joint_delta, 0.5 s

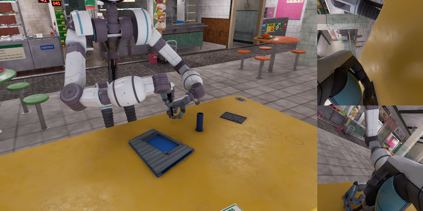R joints 68 17 -65 94 105 -80 -70, 486 183 948, -22 27 -94, -67 66 34, 24, tips 19 31 152, 33 73 154, 8 77 154. L joints 3 47 -7 111 106 -68 -152, 458 230 806, 59 -59 -55, 71 70 0, 0, tips 24 -50 132, 28 -66 135, 9 -55 81. Torso joints 519. Base. Camera 1529 -368 1458, -83 38 -42, 43 90 -3

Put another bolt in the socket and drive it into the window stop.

R491499495500490506495485t503530491i498486495m499484493 L500500500501500500501500t500499499i500502499m500500500 B500500500
